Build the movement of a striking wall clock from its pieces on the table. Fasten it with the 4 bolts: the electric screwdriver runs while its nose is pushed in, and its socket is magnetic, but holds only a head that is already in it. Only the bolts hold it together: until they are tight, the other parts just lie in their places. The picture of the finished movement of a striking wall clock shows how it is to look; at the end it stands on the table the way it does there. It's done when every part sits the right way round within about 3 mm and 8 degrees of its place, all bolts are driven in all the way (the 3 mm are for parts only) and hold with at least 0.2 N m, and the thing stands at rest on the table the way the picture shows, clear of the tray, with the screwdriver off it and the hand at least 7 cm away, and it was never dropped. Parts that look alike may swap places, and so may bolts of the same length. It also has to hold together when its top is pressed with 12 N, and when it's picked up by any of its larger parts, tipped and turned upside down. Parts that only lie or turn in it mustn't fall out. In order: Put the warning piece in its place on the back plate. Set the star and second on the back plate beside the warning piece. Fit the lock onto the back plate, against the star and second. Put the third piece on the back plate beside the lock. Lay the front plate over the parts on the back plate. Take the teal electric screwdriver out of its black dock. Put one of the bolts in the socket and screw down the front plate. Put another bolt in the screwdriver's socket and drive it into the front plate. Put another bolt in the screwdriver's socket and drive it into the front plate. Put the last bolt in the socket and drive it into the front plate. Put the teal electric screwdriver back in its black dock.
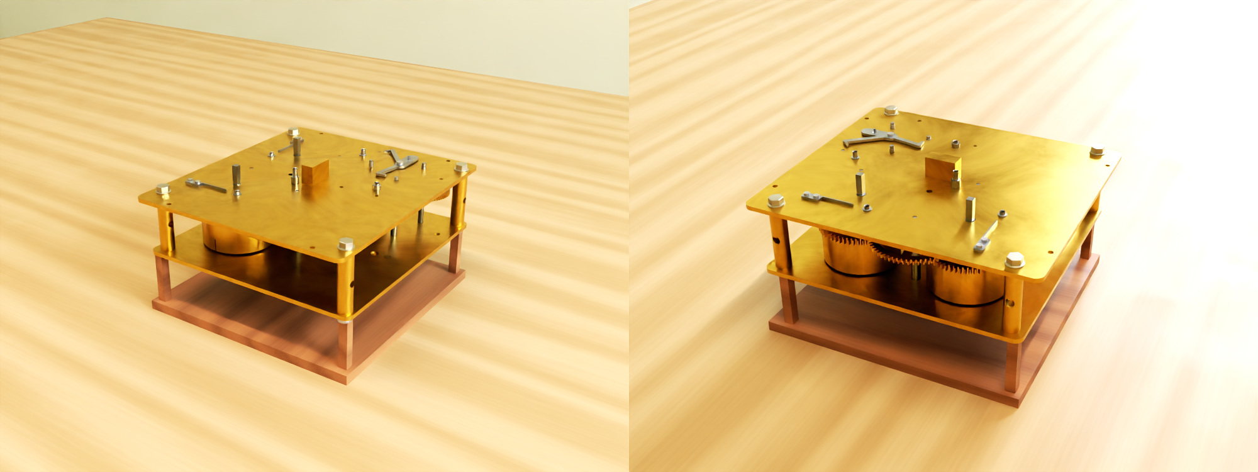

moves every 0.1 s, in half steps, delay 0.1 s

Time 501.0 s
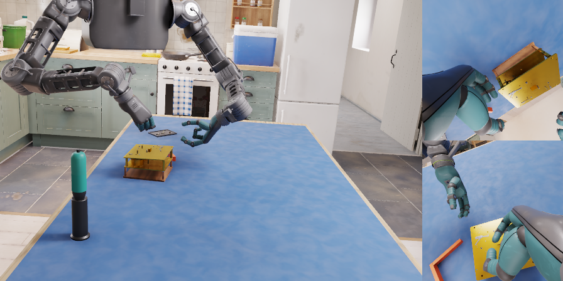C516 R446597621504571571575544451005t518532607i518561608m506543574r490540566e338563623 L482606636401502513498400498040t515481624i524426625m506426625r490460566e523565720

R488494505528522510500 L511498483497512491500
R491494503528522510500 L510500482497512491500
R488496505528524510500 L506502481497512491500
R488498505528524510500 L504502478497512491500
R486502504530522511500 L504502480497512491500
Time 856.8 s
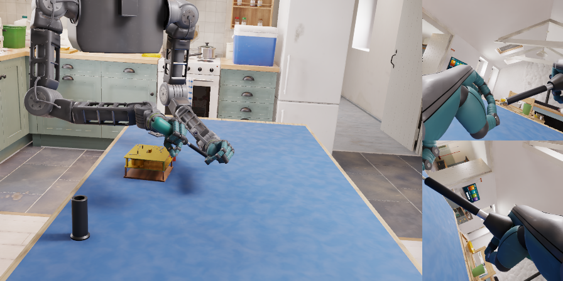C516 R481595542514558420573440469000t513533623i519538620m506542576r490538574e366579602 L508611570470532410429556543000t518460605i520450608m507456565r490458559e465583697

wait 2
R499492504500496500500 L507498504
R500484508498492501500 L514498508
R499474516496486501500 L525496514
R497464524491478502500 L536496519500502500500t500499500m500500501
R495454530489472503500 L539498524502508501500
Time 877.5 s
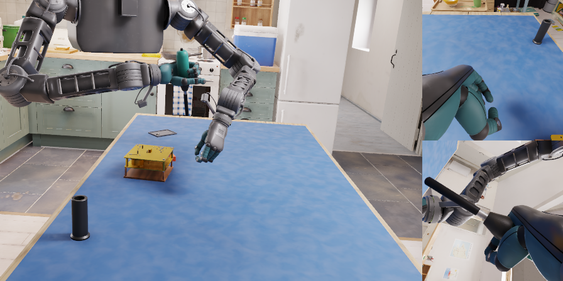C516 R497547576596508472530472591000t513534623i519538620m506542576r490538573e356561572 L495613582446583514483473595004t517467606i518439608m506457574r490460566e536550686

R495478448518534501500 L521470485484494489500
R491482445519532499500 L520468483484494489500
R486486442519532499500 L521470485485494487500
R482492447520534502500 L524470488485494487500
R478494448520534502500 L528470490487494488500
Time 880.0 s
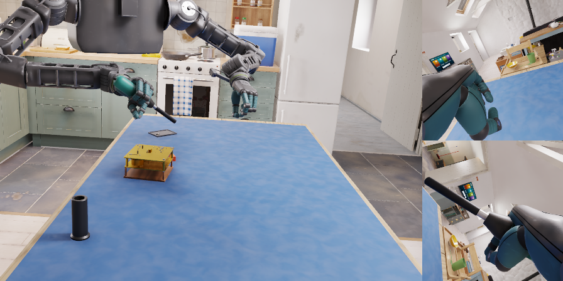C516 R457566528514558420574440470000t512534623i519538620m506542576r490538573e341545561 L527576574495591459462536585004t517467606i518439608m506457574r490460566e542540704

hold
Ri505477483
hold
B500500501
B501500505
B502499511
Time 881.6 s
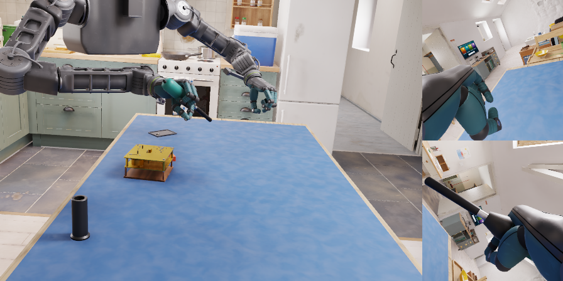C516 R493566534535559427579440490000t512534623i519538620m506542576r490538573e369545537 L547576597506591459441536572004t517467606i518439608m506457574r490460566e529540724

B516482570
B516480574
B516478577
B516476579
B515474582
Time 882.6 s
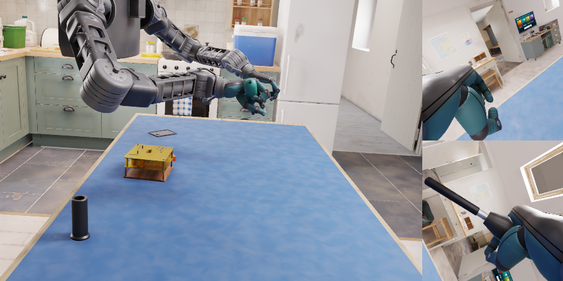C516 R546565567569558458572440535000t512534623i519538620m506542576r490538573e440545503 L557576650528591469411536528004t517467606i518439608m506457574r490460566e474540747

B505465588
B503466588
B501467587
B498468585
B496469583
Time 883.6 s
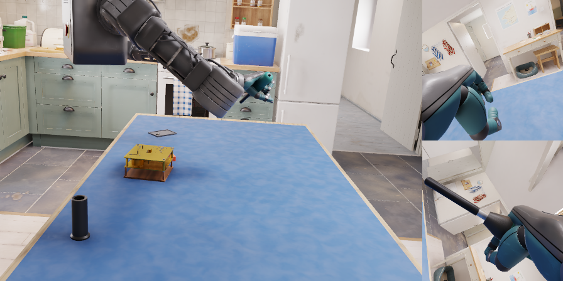C516 R555566622581559506538440570000t512534623i519538620m506542576r490538573e507545509 L516576696540591491411536472004t517467606i518439608m506457574r490460566e393540727

B490482564
B491484559
B492486554
B492489549
B493491544
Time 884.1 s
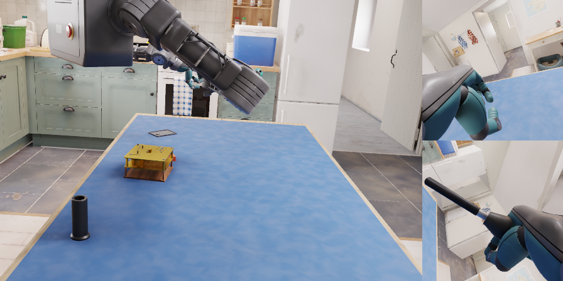C516 R544565645577558525521440577000t512534622i519538620m506542576r490538573e526545525 L489576707541591500420536452004t517467606i518439608m506457574r490460566e358540705

B494492539
B494493533
B495495527
R500498500498498501500 B496496521
B498497515
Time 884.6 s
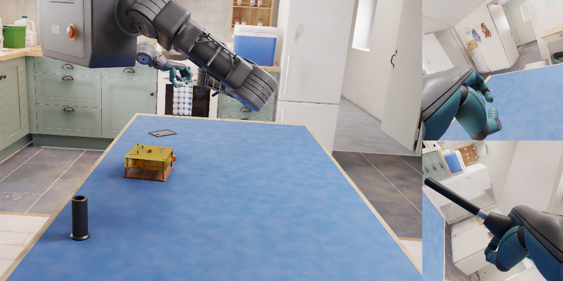C516 R536566655574559534511440579000t512534622i519538620m506542576r490538573e531545534 L474576711541591505427536443004t517467606i518439608m506457574r490460566e344540694

B499498508
R500498500
hold
hold
hold
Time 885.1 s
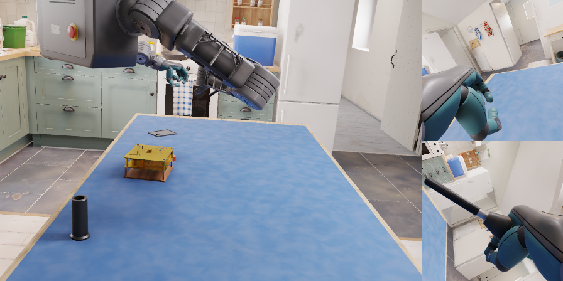C516 R535566656573559535510440580000t512534622i519538620m506542576r490538573e532544535 L472576711541591506427536442004t517467606i518439608m506457574r490460566e343540692

hold
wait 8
L496508505498498501500
L490518512496494501500
L479534521493488502500
L471546527491482503500
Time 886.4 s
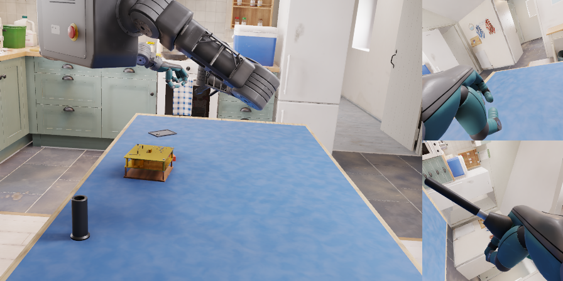C516 R535566656573559535510440580000t512534623i519538620m506542576r490538573e532544535 L470580714540592505430534438004t517467606i518439608m506457574r490460566e342541692

L463562535486476506500
L458570542486474506500
L455576545484472506500
L455578545484472506500
L456576543484472506500
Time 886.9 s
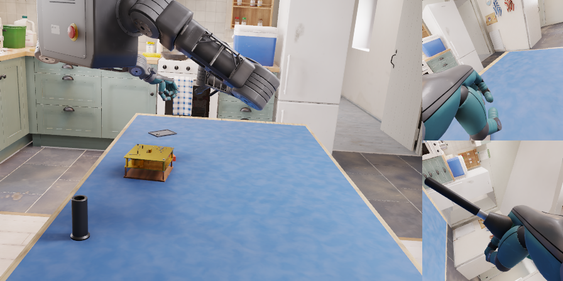C516 R535566656573559535510440580000t512534623i519538620m506542576r490538573e532544535 L460597723535594501443522421004t517467606i518439608m506457574r490460566e340543689

L454572543483472508500e500510492
L454572543483472508500
L456574541486472506500
L459576540486472506500
L458574542484472506500
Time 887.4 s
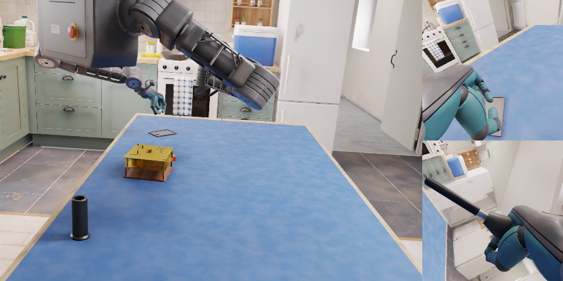C516 R535566656573559535510440580000t512534622i519538620m506542576r490538573e532544535 L448616734530595495465506407004t517467606i518439608m506457574r490460566e340547686

L463568539486476506500
L468564530490482505500
L480554517493488504500
L489544509496492501500e515514498
L496530505
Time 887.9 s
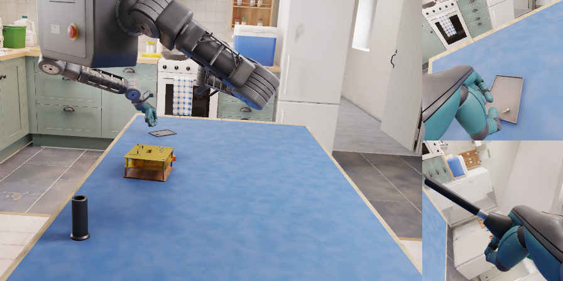C516 R535566656573559535510440580000t512534623i519538620m506542576r490538573e532544535 L440633741528596489481495402004t517467606i518439608m506457574r490460566e345553683

L499518502
L502508501
hold
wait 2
L500500500
hold
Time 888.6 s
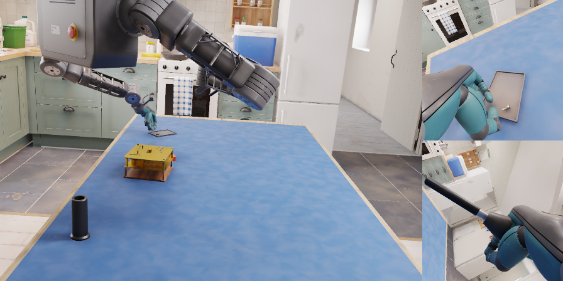C516 R535566656573559535510440580000t512534622i519538620m506542576r490538573e532545535 L439637742528595490482495402004t517467606i518439608m506457574r490460566e346555683

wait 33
L502500501
L504502499
L511504497
L518506497
L520508496499498502500
L520510496
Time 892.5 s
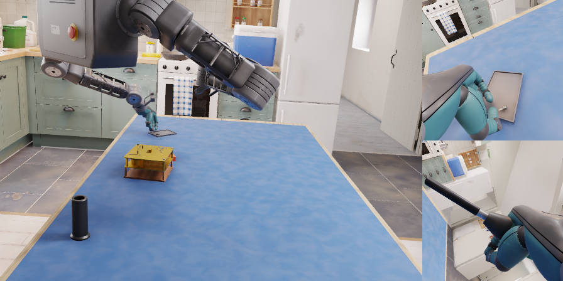C516 R535566656573559535510440580000t512534622i519538620m506542576r490538573e532545535 L441637741528595490482495402004t517467606i518439608m506457574r490460566e348556683

L516512496
L509512498
L504512499
L502510501
L500510500
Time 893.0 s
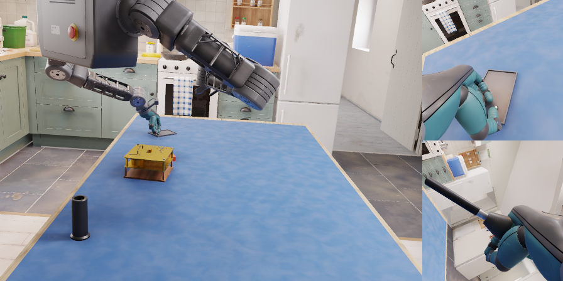C516 R535566656573559535510440580000t512534622i519538620m506542576r490538573e532545535 L445640741527596490483494402004t517467606i518439608m506457574r490460566e352558682

L500508500
L500506500
L502504501
hold
L500504500t500500501
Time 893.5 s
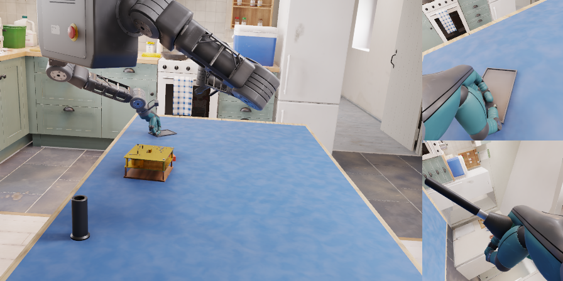C516 R535565656573559535510440580000t512534622i519538620m506542576r490538573e532544535 L445642741527596490483494402004t518467606i518440607m506457574r490460566e353559682

Li500499501
Li499498501
hold
Lt500498501i500501501
Lt500496500i501504501
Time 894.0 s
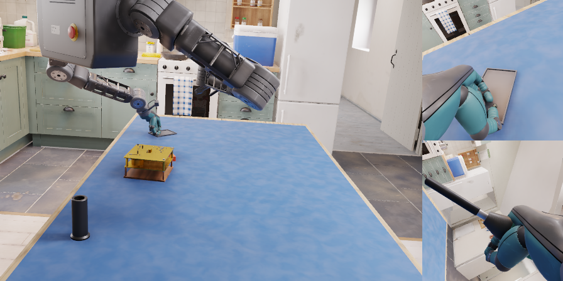C516 R535566656573559535510440580000t512534622i519538620m506542576r490538573e532545535 L445642741527596490483494402003t518466606i518440607m506457574r490460566e353559682

hold
L499504498500500500500t499497499i500505500
Lt500498500i500505500
L499504498i500505500
Lt500501499i500501499
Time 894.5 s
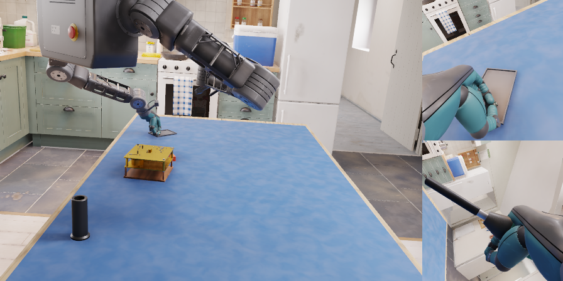C516 R535565656573559535510440580000t512534622i519538620m506542576r490538573e532545535 L445642741528596490483495402000t517462606i519445608m506457574r490460566e353559682

Lt501497498i501503498m500500497r500500497
hold
Lt500497499m500500497r500500497
L501500498i500503499m500500497r500500497
L501498498m500500497
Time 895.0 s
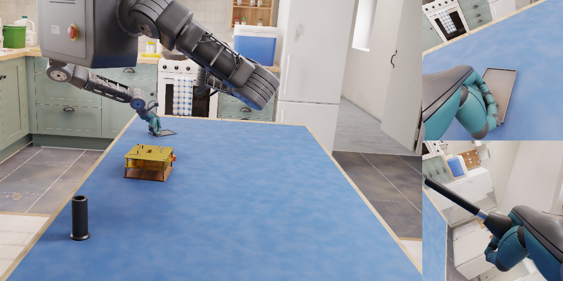C516 R535565656573559535510440580000t512534622i519538620m506542576r490538573e532545535 L445642741527596490483495402000t518462606i520447607m506457571r490460563e353559681

L500496500m500500497r500500497
L499490502t500497499m500500497r500499497
L499482502i501504498m500500497
L500476500m500500497r500499498
L500476500r500499498
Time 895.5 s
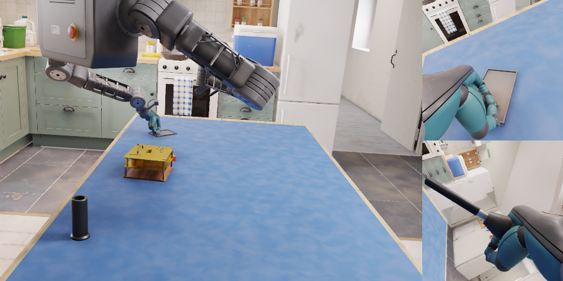C516 R535565656573559535510440580000t512534622i519538620m506542576r490538573e532545535 L445640741527596490483495402000t518462606i519447607m506457567r490459559e352558682

L500478500t500496498m500499498
L501482502r500499499
L501488502
hold
hold
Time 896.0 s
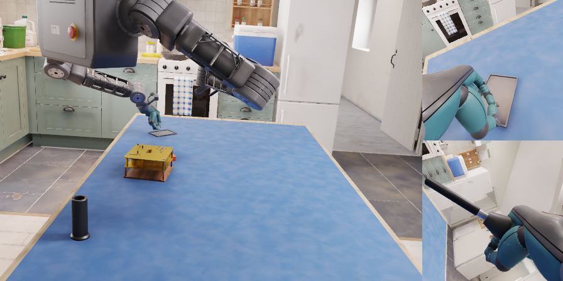C516 R535565656573559535510440580000t512534622i519538620m506542576r490538573e532545535 L445635741527596490483495402000t518462606i519448607m506456564r490457557e350557683

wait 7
Ri505477484
hold
hold
Ri506476482
R500500500 L501496498
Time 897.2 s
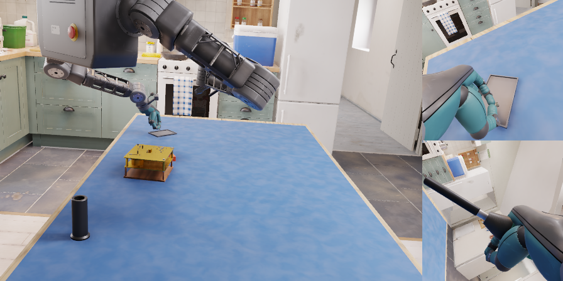C516 R535566656573559535510440580000t512534622i519538621m506542576r490538573e532545535 L444635741527596490483495402000t518462606i519448607m506456564r490457557e350557683

R497504503499500502500 L502486499
R493510508499500504500i505478484 L504472495498502499500
R488520513498500506500 L509458490493506496500
R485528514498500506500 L515448479487510494500e484468520
R480534519498500506500 L524444468483516493500
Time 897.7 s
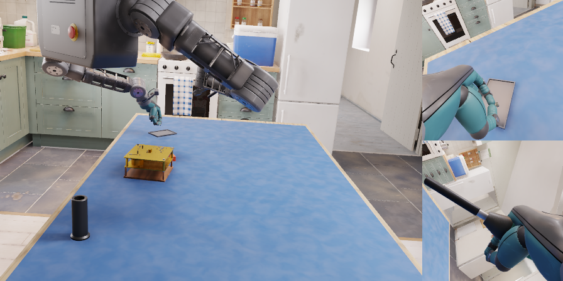C516 R533569658572561535511441580000t512534622i519538620m506542576r490538573e532546537 L446628739529595486480492402000t518462606i519448608m506456564r490457557e348554684

R479536521498500506500 L532444457478520491500
R477538520 L538450451474524490500
R477538520 L541458447474524490500
R477538520500500500500 L543466446472524488500
R477538522501500498500i505477483e483520528 L543472446472524488500
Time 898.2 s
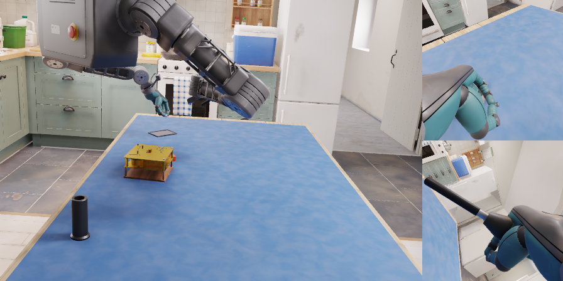C516 R527579664570563534513442580000t512534622i519538620m506542576r490538573e527552543 L455615726531587462461475411000t518462606i519448608m506456564r490457557e347548689

R477536522501500496500 L543478446472524488500
R477534520501500496500 L543480446472524490500
R480530517501500496500 L543484448472524490500t501497499
R485524514 L542488450474524488500
R488516513 L542494450474524488500
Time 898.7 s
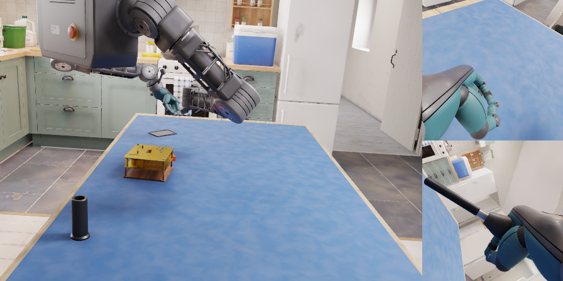C516 R522588669573559535511440579000t512534622i519538620m506542576r490538573e522558549 L466609710528571435440460431000t518462606i520448607m506456564r490457557e354550690

R488512511 L543500448472524490500
R488510511 L543506446472524490500
R490510512 L540510449474522488500
R490510512 L536514456480520490500
R488508511 L527514464483516493500t500496498
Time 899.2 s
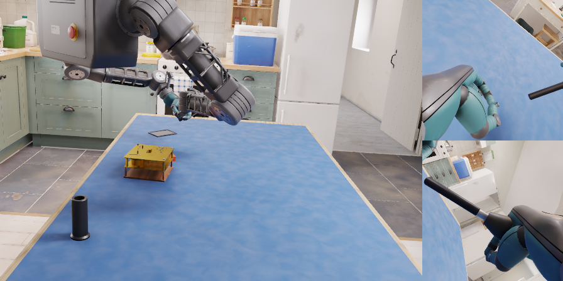C516 R519592672573559535511440579000t512534622i519538620m506542576r490538573e519560553 L477610696518550415423454456000t518462606i520448607m506456564r490457557e367557687

R489508509 L520510475488510497500
R488508511e495500515 L510506486494504498500
R488508511 L504504495498502499500
R491506510498500499500
R491506508
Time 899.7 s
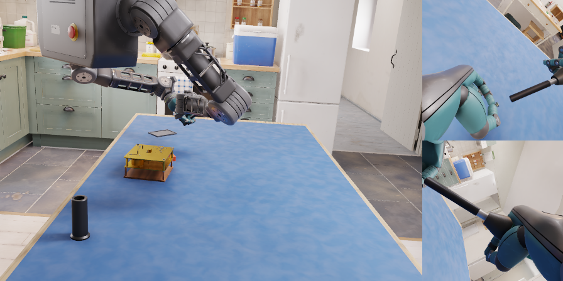C516 R516594675573559535511440579000t512534622i519538620m506542576r490538573e517561556 L480611691514543411419453465000t518462606i520448607m506456564r490457557e375560685

R491504508
R494504505
R497502503
hold
hold
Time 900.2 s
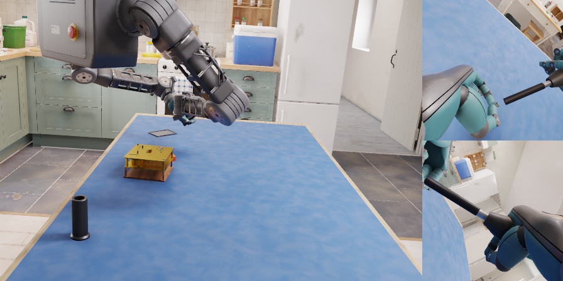C516 R515596676573559535510440580000t512534622i519538620m506542576r490538573e515562558 L480611691514543411419453465000t518462606i520448607m506456564r490457557e375560685

hold
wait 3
Li500504497
hold
Li501504498
hold
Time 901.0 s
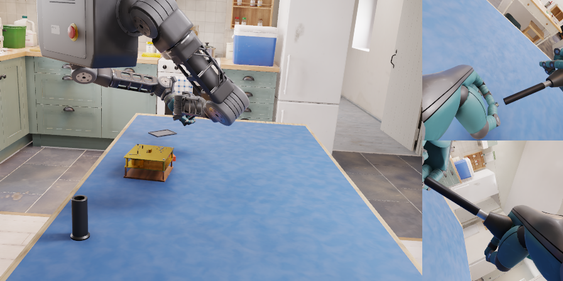C516 R515596676573559535510440580000t512534622i519538620m506542576r490538573e515562558 L480611691514544411419453465000t518462606i519448607m506456564r490457557e375560685

hold
hold
hold
hold
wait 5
Li500504497
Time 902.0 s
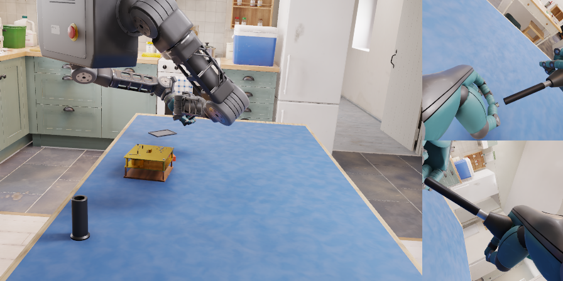C516 R515596676573559535510440580000t512534622i519538620m506542576r490538573e515562558 L480611691514544411419453465000t518462606i520448608m506456564r490457557e375560685

hold
hold
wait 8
L502498499
L505496497
L506494495
